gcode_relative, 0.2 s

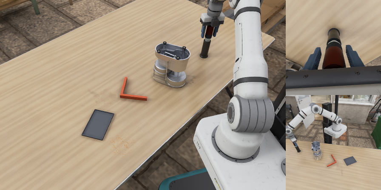R -147 -640 905, 0 -1 -100, -100 10 0, 56. Base. Camera 508 372 1679, -19 -65 -74, -96 27 1

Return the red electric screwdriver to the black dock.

G91 G1 X-0.5 Y0.1 Z13.6
